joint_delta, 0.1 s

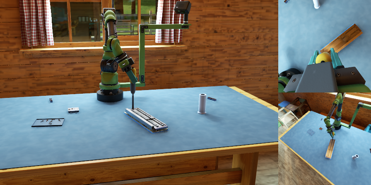R joints 34 -2 32 125 19 68 -119, 315 100 194, 10 49 -87, 98 -20 0, 39. Camera 1844 -194 570, -94 20 -28, 20 98 0

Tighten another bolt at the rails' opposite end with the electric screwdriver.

R498508501505507485499462
